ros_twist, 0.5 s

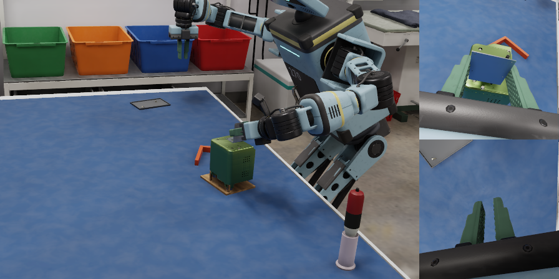R 499 -300 241, 0 -1 -100, -100 3 0, 14. L 522 449 202, 26 -88 -40, -96 -28 -1, 48. Base. Camera 1117 1929 807, -30 -88 -37, -95 30 5

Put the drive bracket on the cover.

right_twist: {linear: {x: 0.000, y: 0.000, z: 0.000}, angular: {x: 0.00, y: 0.00, z: 0.00}}
right_gripper: {position: 0.014}
left_twist: {linear: {x: 0.001, y: 0.005, z: -0.012}, angular: {x: 0.00, y: 0.01, z: 0.00}}
left_gripper: {position: 0.038}
cmd_vel: {linear: {x: 0.000, y: 0.000}, angular: {z: 0.000}}
